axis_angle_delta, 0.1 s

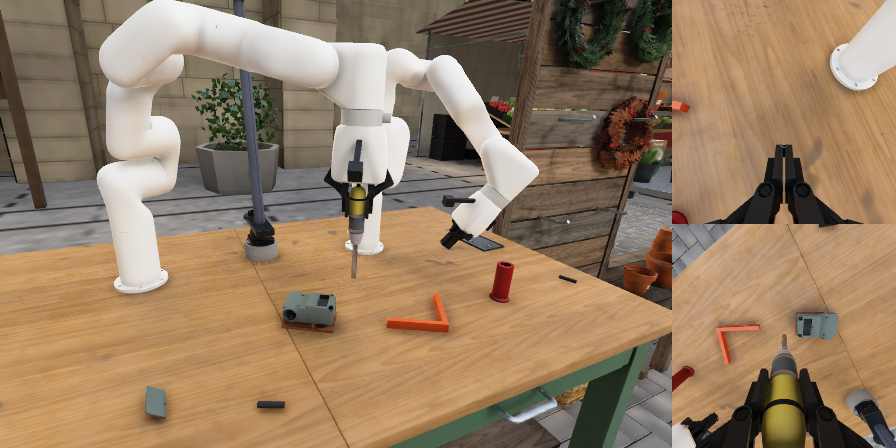R 440 95 278, 0 0 -100, -53 -85 0, 31. L 311 462 105, -32 -49 -81, -93 32 18, 2. Camera 1054 -230 480, -86 39 -33, 41 91 3

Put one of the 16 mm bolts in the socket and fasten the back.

right position: 0.0 0.0 0.1; gripper: 0.1
left position: 2.3 -4.8 0.3; rotation: -0.91 0.19 -0.37 11.0; gripper: 0.0
